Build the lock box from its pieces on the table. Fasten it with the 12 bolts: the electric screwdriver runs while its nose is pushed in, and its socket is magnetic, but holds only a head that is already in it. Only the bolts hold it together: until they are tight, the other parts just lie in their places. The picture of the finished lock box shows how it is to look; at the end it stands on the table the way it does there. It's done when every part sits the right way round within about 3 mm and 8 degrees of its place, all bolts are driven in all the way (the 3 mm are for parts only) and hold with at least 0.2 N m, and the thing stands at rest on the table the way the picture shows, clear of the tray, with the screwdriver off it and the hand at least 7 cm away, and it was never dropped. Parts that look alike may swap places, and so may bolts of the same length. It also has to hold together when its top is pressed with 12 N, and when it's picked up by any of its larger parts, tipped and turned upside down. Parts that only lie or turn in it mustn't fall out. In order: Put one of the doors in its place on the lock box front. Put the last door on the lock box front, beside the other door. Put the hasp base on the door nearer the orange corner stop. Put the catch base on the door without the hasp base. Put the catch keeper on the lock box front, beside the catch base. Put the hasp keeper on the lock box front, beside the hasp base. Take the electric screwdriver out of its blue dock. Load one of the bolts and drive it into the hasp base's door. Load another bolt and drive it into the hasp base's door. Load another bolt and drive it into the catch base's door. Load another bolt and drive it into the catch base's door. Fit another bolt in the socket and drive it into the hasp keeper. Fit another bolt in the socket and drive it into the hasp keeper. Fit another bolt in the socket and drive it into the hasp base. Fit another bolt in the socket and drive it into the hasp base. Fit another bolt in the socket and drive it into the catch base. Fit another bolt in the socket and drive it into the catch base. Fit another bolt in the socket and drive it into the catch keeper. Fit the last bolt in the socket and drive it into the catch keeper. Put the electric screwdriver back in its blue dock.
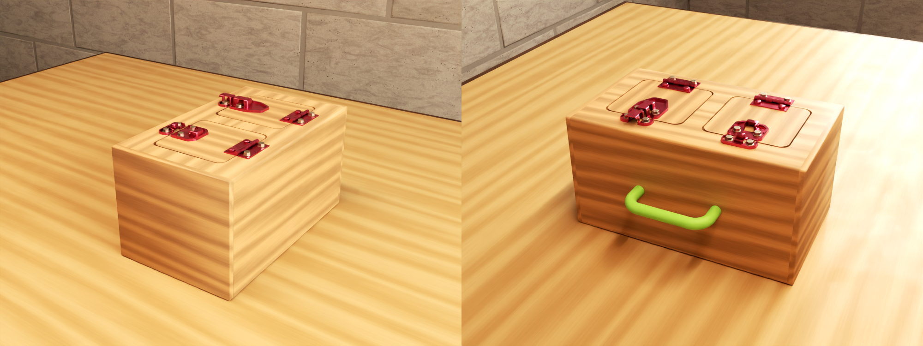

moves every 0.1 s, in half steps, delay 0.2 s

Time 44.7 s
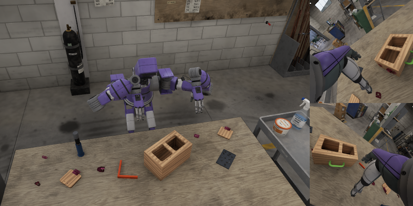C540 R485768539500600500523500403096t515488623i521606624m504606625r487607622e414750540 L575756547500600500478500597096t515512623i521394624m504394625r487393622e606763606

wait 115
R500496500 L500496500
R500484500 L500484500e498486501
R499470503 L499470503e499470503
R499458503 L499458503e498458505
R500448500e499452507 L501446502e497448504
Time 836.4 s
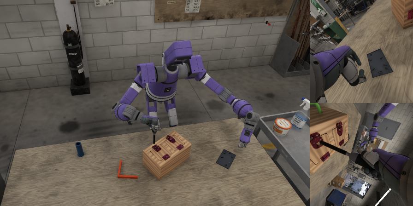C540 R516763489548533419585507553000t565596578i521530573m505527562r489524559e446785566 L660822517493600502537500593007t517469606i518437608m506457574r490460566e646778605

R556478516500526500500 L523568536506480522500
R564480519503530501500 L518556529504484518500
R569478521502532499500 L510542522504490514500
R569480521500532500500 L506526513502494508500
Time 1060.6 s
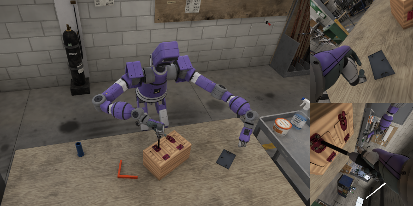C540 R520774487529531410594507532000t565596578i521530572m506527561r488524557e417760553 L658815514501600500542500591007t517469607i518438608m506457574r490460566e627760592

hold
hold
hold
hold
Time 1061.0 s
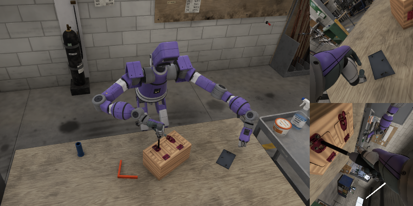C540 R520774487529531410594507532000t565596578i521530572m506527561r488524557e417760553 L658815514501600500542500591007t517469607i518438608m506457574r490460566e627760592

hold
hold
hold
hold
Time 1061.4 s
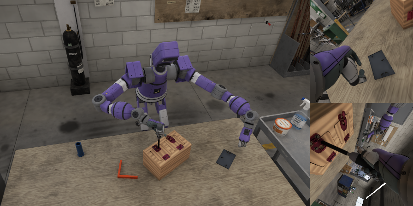C540 R520774487529531410594507532000t565596578i521530572m506527561r488524557e417760553 L658815514501600500542500591007t517469607i518438608m506457574r490460566e627760592

hold
hold
hold
hold
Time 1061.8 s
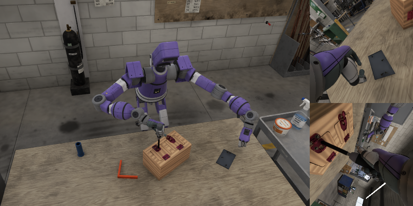C540 R520774487529531410594507532000t565596578i521530572m506527561r488524557e417760553 L658815514501600500542500591007t517469607i518438608m506457574r490460566e627760592

hold
hold
hold
hold
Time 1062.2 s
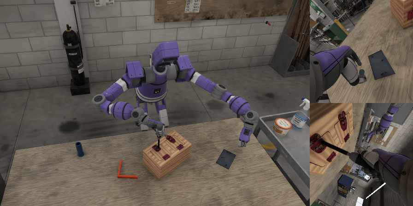C540 R520774487529531410594507532000t565596578i521530572m506527561r488524557e417760553 L658815514501600500542500591007t517469607i518438608m506457574r490460566e627760592

hold
hold
hold
hold
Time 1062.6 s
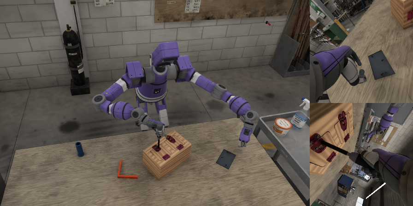C540 R520774487529531410594507532000t565596578i521530572m506527561r488524557e417760553 L658815514501600500542500591007t517469607i518438608m506457574r490460566e627760592

hold
hold
hold
hold
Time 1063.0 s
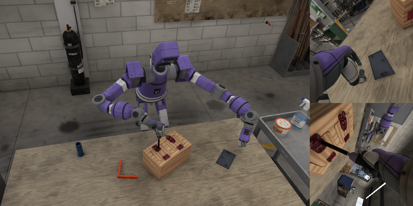C540 R520774487529531410594507532000t565596578i521530572m506527561r488524557e417760553 L658815514501600500542500591007t517469607i518438608m506457574r490460566e627760592

hold
R499504498
R499498498i500499495r501503495
R500492500500500500500i500499496m499502498
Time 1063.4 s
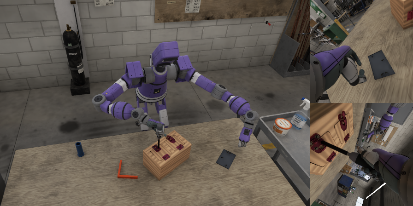C540 R520774487529532410594507532000t565596578i521530572m506527561r488524557e417760553 L658815514501600500542500591007t517469607i518438608m506457574r490460566e627760592

R500484500r500502496
R500472500500500500500
R499462503
R501468502
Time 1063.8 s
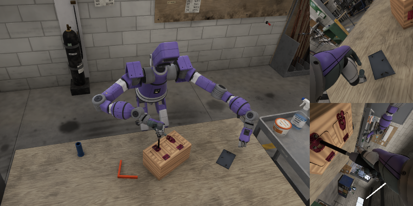C540 R520770487529532410594507532000t565596578i521530573m506527562r489524557e417759553 L658815514501600500542500591007t517469607i518438608m506457574r490460566e627760592

R501476502i500500496
R500486500
hold
hold
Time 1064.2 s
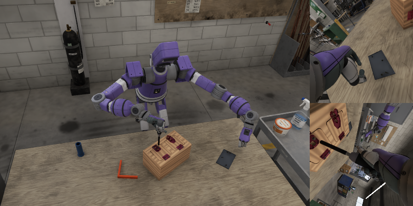C540 R520765487529532410594507532000t565596578i521530573m506527562r488524557e417757552 L658815514501600500542500591007t517469607i518438608m506457574r490460566e627760592

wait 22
R500496500 L500504504
R500494500 L497510512500498500500
R502488504501502502500 L494518525500496500500
R503480507501506502500 L492530539500494500500
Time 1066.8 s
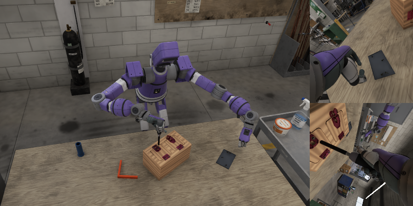C540 R520765487529532410594507532000t565596578i521530573m506527562r488524557e417756552 L657815514501600500541499591007t517469607i518438608m506457574r490460566e628761595

R508472512503510501500 L490538549500492500500
R512466516502516499500 L486540551498492501500
R513464518500520500500 L487534543498492501500
R512468516501520502500 L490524531
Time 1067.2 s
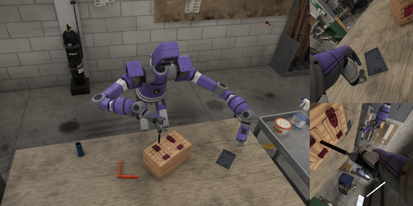C540 R521760489524532408596507527000t565596578i521530573m506527562r488524557e420756550 L655822523501600501537499593007t517469607i518438608m506457574r490460566e634767611

R509476515503516501500 L495514518501498502500
R508482512502512499500
R503490507
R502494504500502500500
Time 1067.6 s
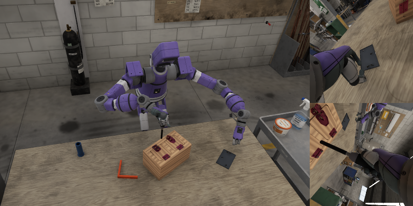C540 R522754492511533406599507514000t565596578i521530573m506527562r488524557e425756546 L654827529501600500534500594007t517469607i518438608m506457574r490460566e635768617

hold
hold
hold
hold
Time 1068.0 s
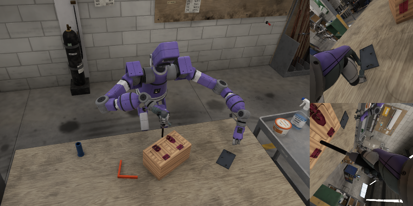C540 R523753493510532406599507513000t565596578i521530573m506527562r488524557e425756545 L654827529500600500534500594007t517469607i518438608m506457574r490460566e635768617

hold
B500503497
B499508492
B498515485
B498521478
B498527472
B497530468
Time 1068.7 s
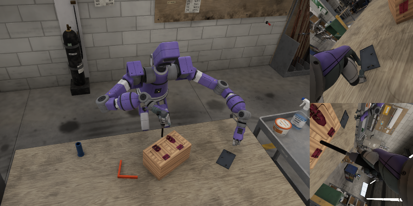C540 R522753494507532406599507509000t565596578i521530573m506527562r488524557e427756551 L654827526501600500537500593007t517469607i518438608m506457574r490460566e640768614

B497534465
B497534464
B497534464
B497533465
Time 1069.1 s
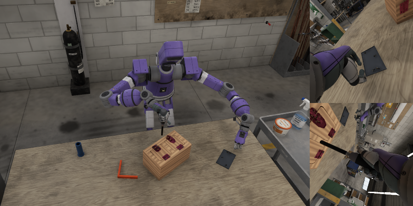C540 R521753498498532405600507500000t565596578i521530573m506527562r488524557e432756565 L655827517500600500546500589007t517469607i518438608m506457574r490460566e650768606

B498530469
B498525474
R497500499 B498519479
B498513485
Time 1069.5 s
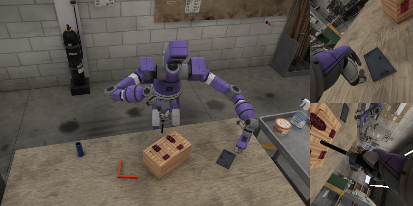C540 R520753503488532406599507490000t565596578i521530573m506527562r488524557e438756577 L656827508500600500554500584007t517469607i518438608m506457574r490460566e658768597

B499507493
hold
hold
hold
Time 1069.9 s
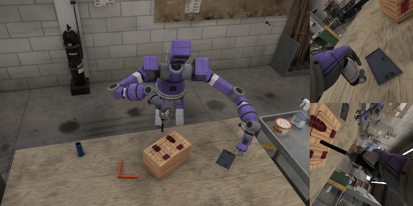C540 R520753504485532407599507486000t565596578i521530573m506527562r488524557e439756581 L655827505500600500557500582007t517469607i518438608m506457574r490460566e661768594

hold
hold
hold
hold
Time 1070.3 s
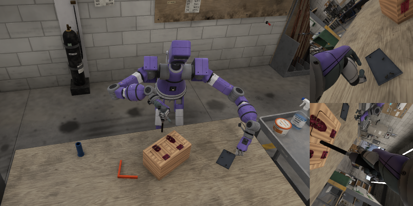C540 R519753504485532407599507486000t565596578i521530573m506527562r488524557e439756581 L655827505500600500557500582007t517469607i518438608m506457574r490460566e661768594

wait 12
Lt501503505i499495506
Lt500515514i497481515
Lt499531518i497466516
Lt498536512i499467509
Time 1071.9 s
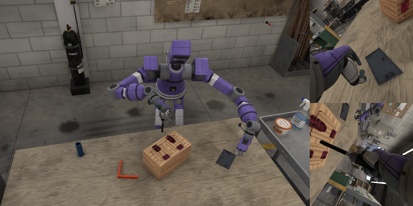C540 R519753504485532407599507486000t565596578i521530573m506527562r488524557e439756581 L655827505500600500557500582014t518473612i516431616m506457574r490460566e661768594

Lt498529502
Lt498515498i501489498
hold
Li500497499
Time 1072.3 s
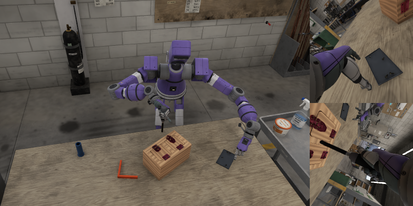C540 R519753504485532407599507486000t565596578i521530573m506527562r488524557e439756581 L655827505500600500557500582068t516510623i515397625m506457574r490460566e661768594

hold
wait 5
L500500500500498500500t500497501i500510502
L499502503500492500500t500491502i500515502
L499504507500482500500t500489501i500516501
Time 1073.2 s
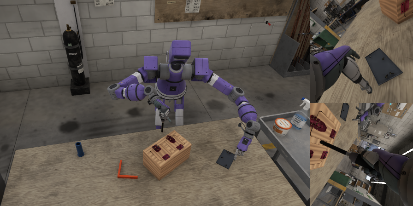C540 R519753504485532407599507486000t565596578i521530573m506527562r488524557e439756581 L655827505500600500557500582070t515512623i515396624m506457574r490460566e661768594

L499506512500472500500t500488500i500512500
L497508512500466500500t500490500i500511500
L497508512500464500500t500489500i500512500
L499506512500464500500t500487500i500512500
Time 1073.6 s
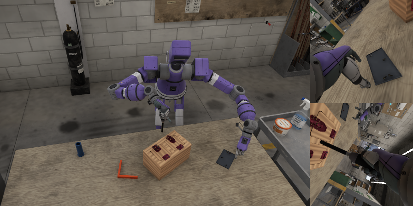C540 R519753504485532407599507486000t565596578i521530573m506527562r488524557e439756581 L655828507501600500540499591047t515498624i515415625m506457574r490460566e664766600

L497508512500464500500t500489500i500512500
L497508512498464501500t500490500i500512500
L497508512500462500500t500491500i500512500
L497508512500464500500t500491500i500506500
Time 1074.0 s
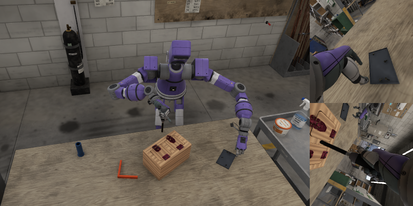C540 R519753504485532407599507486000t565596578i521530573m506527562r488524557e439756581 L654830509501600500514500599026t515485625i515430626m506457574r490460566e667764605

L497508512500464500500t500490500i500506500
L497508512501464502500t500489500
L497508512501462502500t500498499i500504499
L497508512500462500500t500495498i501508498m500500499r500500499
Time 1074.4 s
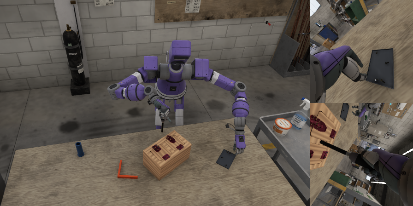C540 R519753504485532407599507486000t565596578i521530573m506527562r488524557e439756581 L654832512500600500487500599011t515473625i515438626m506457574r490460566e667764607

L496508511500464500500t501491497i502511496m500500497r500500497
L496508511500462500500t501490498i502510497
L499508512499462498500i501506498m500500497r500500497e495506494
L499508512499464498500m500500497r500500497
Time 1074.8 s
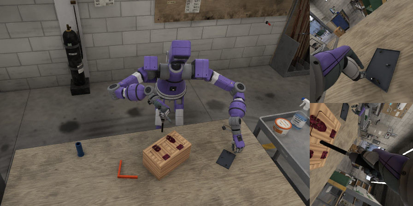C540 R519753504485532407599507486000t565596578i521530573m506527562r488524557e439756581 L653833514500600500460500592000t516464622i517449622m506457572r490460563e667767607

L497508512500464500500i500501500m500500497
L497510512500464500500t500497499m500500497r500500497
L497508512500462500500t499504502i498490503m500500502r500500505
L495508513500464500500t499503502m500500503
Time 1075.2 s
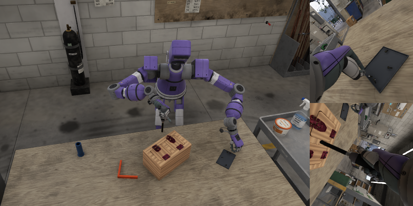C540 R519753504485532407599507486000t565596578i521530573m506527562r488524557e439756581 L653835517501600499437501577000t516463622i517450623m506457568r490460560e665769605

L497508512500464500500t499504502
L499508512502464499500m500500502
L499508512502464499500m500500502
L497508512500464500500m500500502
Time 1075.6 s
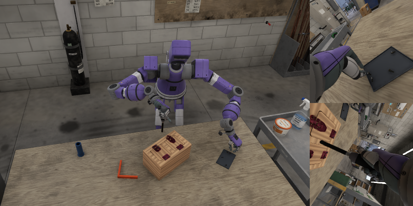C540 R519753504485532407599507486000t565596578i521530573m506527562r488524557e439756581 L653837520501600500418501557003t515467624i516441625m506457571r490460566e662773602

L497510512500466500500i500499500m500500502
L497512508502474499500t500496500i500503500
L497518504502484499500t501496499i501503499e491508486
L500520500t501492498i501507498m500500498r500500498
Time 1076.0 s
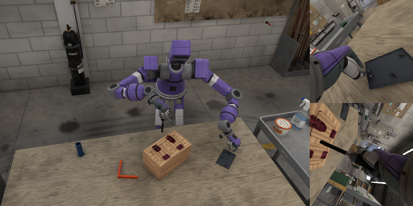C540 R519753504485532407599507486000t565596578i521530573m506527562r488524557e439756581 L652839522501600500406501535003t515466624i516440625m507457574r490460566e659777599

L499516494500498500500t501489496i502511496m500500497r500500497
L495510489i501509497m500500497
L495506485m500500497r500500497
L494504483m500500497r500500497
